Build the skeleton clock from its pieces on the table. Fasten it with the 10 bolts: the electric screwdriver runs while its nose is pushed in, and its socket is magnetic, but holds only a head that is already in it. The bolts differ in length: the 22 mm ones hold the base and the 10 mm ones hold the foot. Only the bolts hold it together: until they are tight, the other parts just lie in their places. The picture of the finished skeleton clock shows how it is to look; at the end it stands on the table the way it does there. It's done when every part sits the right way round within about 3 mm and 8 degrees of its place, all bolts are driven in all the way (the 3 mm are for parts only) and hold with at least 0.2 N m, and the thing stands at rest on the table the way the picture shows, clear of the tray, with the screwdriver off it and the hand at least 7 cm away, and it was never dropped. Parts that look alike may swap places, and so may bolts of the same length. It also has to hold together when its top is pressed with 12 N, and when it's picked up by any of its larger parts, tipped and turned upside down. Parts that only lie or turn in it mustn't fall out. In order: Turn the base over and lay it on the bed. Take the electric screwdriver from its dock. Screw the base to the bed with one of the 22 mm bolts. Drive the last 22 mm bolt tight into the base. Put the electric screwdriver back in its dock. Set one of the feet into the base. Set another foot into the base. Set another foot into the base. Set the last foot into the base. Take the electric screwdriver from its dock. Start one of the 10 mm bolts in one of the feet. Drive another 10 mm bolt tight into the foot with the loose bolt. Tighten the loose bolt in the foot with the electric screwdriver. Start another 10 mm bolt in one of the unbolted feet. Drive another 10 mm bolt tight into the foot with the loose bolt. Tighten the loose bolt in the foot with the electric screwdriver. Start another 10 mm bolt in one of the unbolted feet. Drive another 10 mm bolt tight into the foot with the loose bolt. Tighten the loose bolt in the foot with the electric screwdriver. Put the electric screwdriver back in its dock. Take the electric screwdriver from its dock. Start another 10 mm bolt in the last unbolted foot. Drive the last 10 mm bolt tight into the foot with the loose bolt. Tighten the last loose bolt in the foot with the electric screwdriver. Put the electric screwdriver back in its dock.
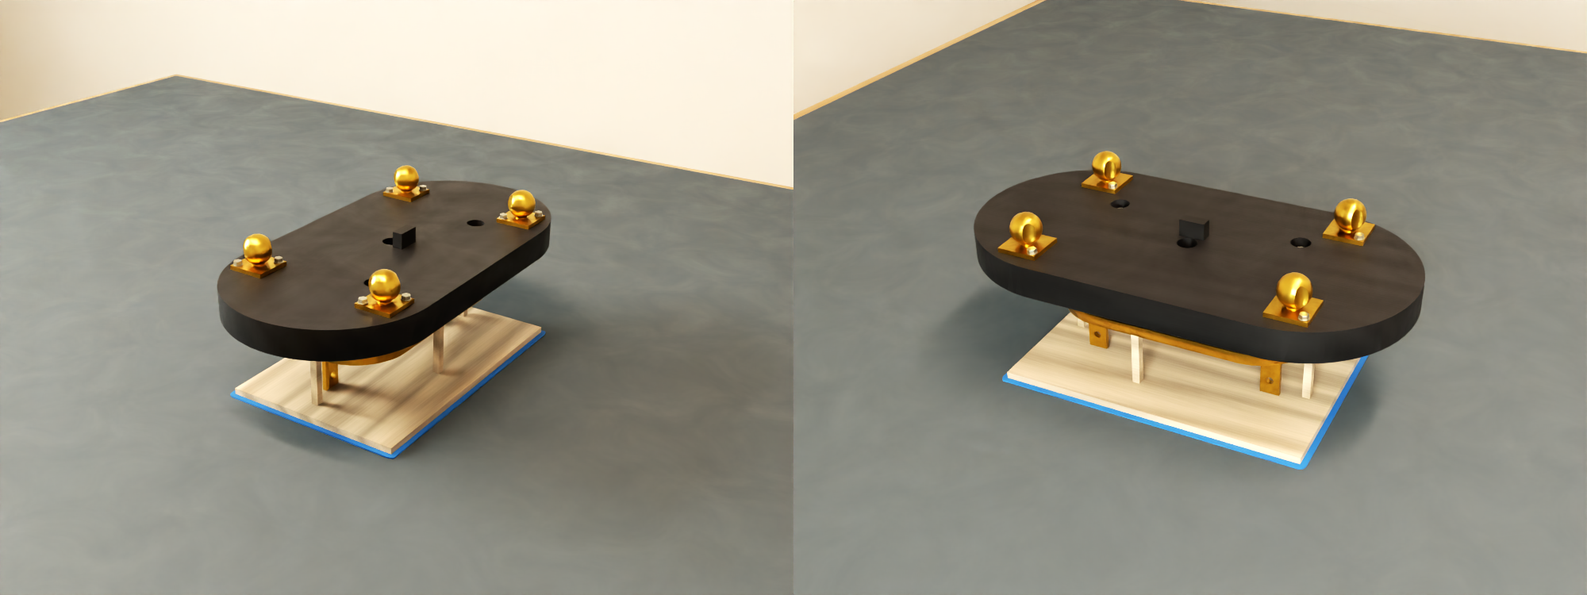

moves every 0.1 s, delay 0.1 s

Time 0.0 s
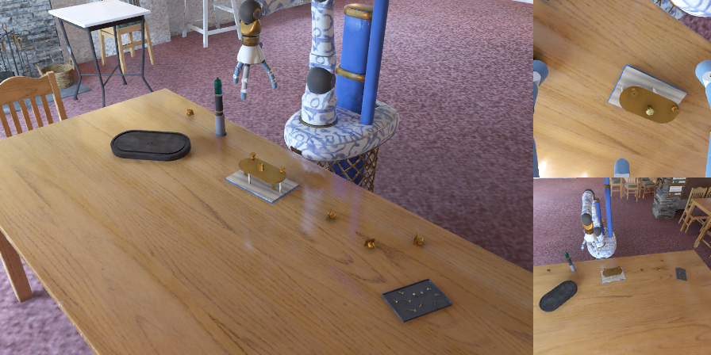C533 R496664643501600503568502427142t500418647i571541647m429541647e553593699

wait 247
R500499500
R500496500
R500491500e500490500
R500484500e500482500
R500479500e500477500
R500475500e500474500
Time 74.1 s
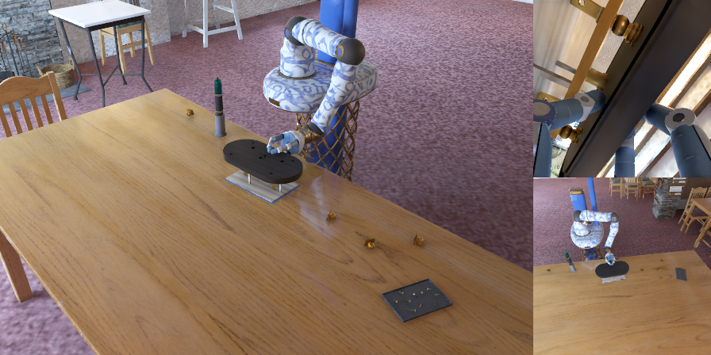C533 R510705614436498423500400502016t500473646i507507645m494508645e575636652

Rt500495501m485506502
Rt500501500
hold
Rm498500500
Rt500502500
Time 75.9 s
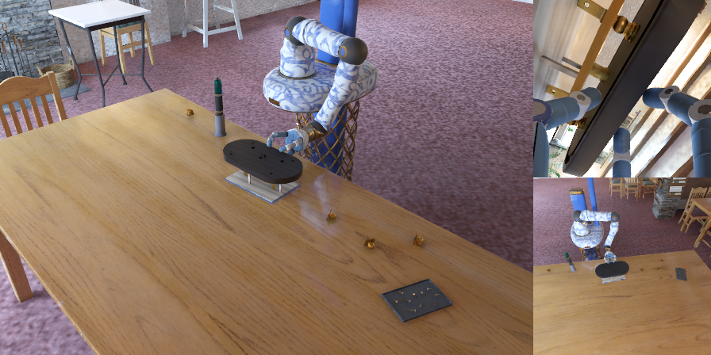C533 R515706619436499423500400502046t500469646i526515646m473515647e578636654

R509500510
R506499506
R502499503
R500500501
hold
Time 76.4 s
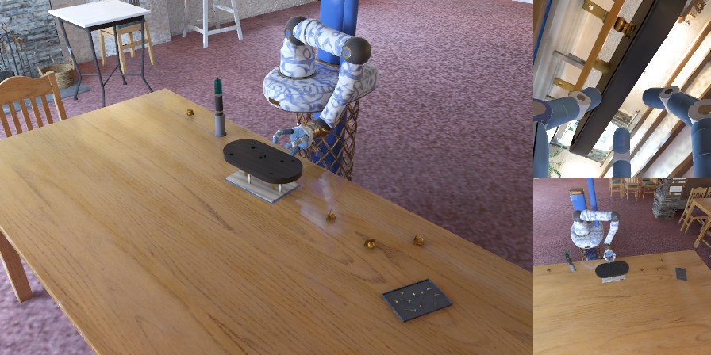C533 R519705624436499423500400502046t500469646i526515646m473515647e581636655

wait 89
R500498500
R500494499
R499489498500500499500
R495480496500500498500
R490471494501500496500t500499500i501501500m499501499
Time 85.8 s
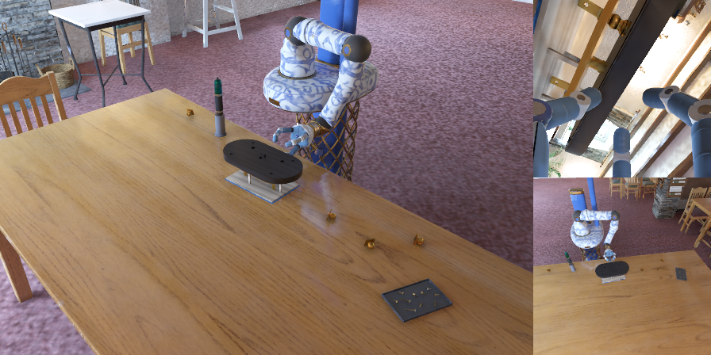C533 R519703623436499423500400502046t500469646i526515646m473515647e581633655

R484465490503500494500
R481467489503500492500t500498500i502501500m498501500
R485479491
R495493497501500498500
hold
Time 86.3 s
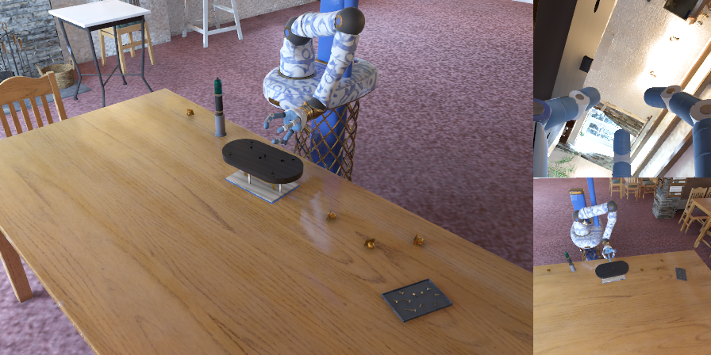C533 R511688619436508423489401498049t500468646i528516646m472516646e573611656

hold
hold
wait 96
Rt500498500i502501500m499501500
R500498499t500493500i506503500m494504500
R501497498501500500500t500498500i501501500m499501500
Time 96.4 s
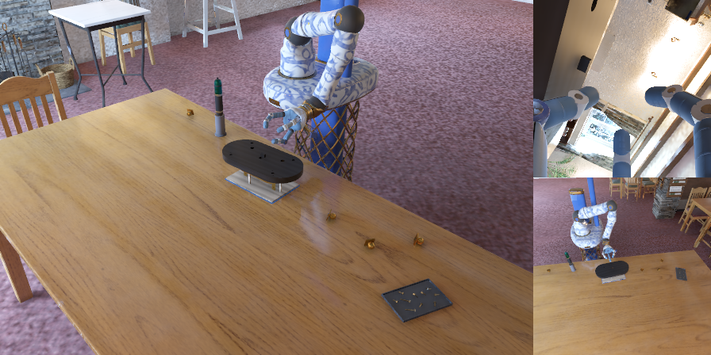C533 R511688618437509423489401497051t500466646i529517646m471517647e573610656

R504496496504499498500t500495500i505503500m495503500
R507494493507498495500t500499500i502501500m499501500
R509496489511497493500t500497500i503501500m497502500
R512498485514496492500t500499500i501500500m499500500
R515499485516495491500
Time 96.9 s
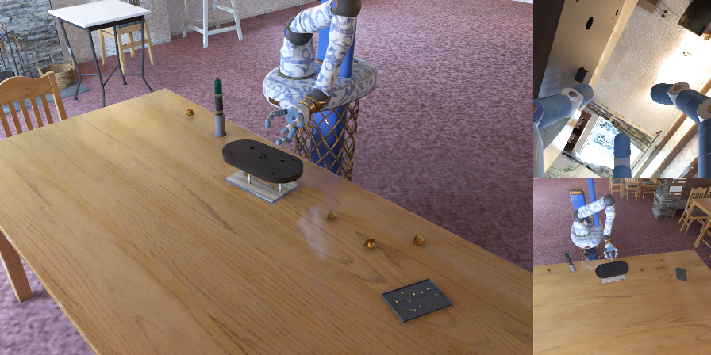C533 R514687613441524423481403484062t500461646i534519646m466520647e569599660

R517499486516493491500t500501500i499500500m501499500
R518499487516491492500t500503499i497498499m504498499
R519500487516490492500t500507499i491495498m509495498
R521500489516489493500t500512498i485491496m515492496
R523500490516488494500t500513497i484491495m516491495
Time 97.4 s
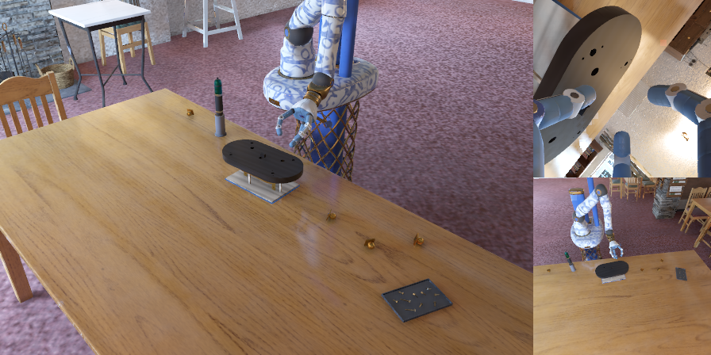C533 R524688604458555428473416453052t500465646i529517645m471516646e560581670

R523500492517486495500t500497501i505503502m495503502
R523500493517484495500t500495502i508505503m492504503
R521500496517483496500t500492503i511506504m489506504
R521501497517482497500t500498501i504502501m496502501
R518502500517483496500
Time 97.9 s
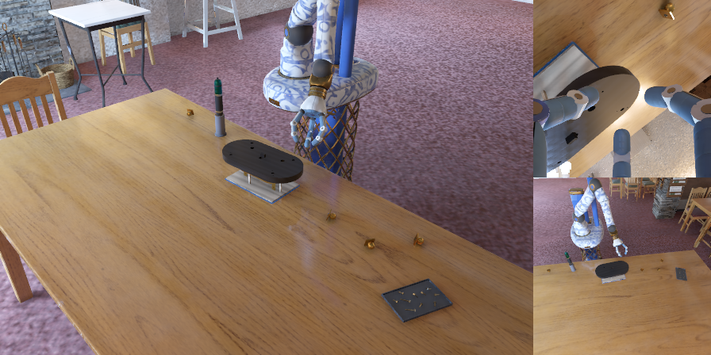C533 R539691599482578441485438423051t500466647i529517646m471516647e554573677

R514502504517486495500t500501500i499500500m501500500
R510501508516490494500m501500500
R508501511517495493500
R504501513517498493500
R503502514517499493500
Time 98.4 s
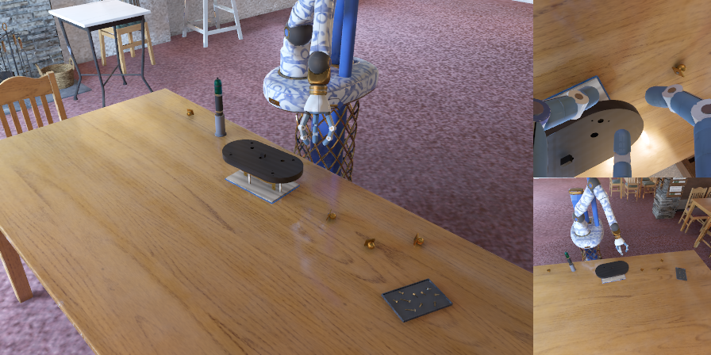C533 R547694603502594466497466406050t500467647i529517646m471517647e553571679

R497503516517495496500
R490503516516487499500
R484503513513481503500
R479503510510479505500
R481503508508482505500
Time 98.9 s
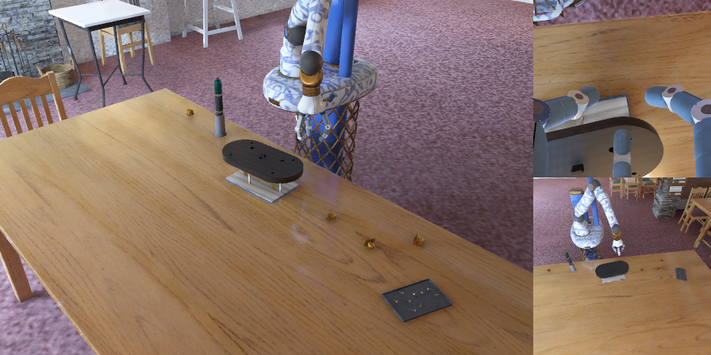C533 R543696612507600495519493402050t500467647i529517646m472517647e551573676

R487502506505488504500
R493500503502494502500
R497499501501498501500
hold
hold
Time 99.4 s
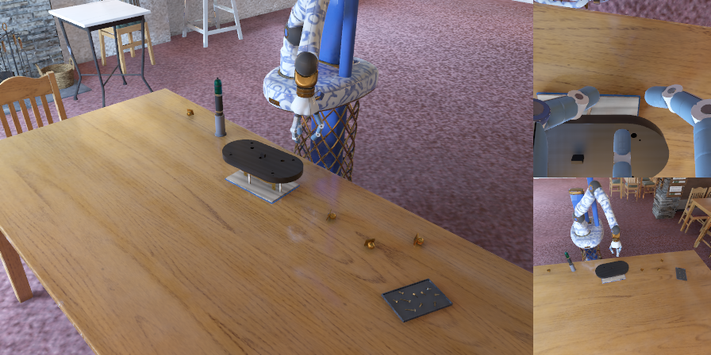C533 R539697615503600502534501406050t500467647i529517646m472517647e549575674

hold
hold
hold
hold
R500500500
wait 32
R500501500
R500506500
R499511500
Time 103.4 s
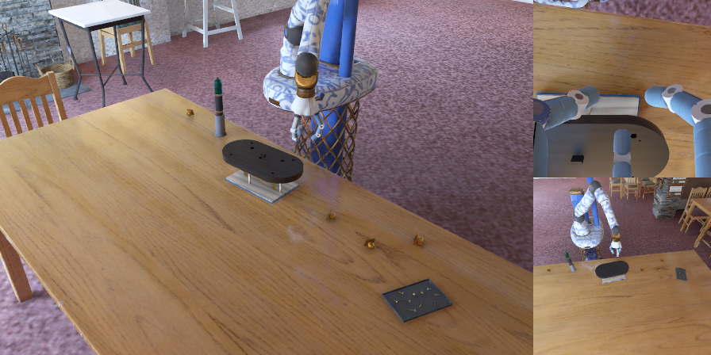C533 R539698614502600502534501406050t500467647i529517646m472517647e550575674

R499517500
R499521500
R499520499
R499516499
R499510499
